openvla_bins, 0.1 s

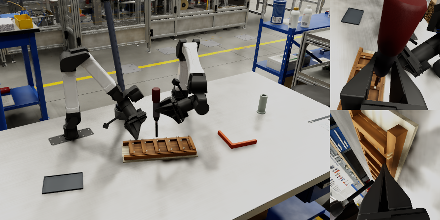R -131 122 1517, 54 80 -25, -29 46 84, 0. L -35 -9 1432, -92 39 1, -19 -47 86, 29. Camera 873, 2 -88 -48

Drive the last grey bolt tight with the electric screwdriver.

128 128 128 128 128 128 2 128 129 129 128 128 128 65
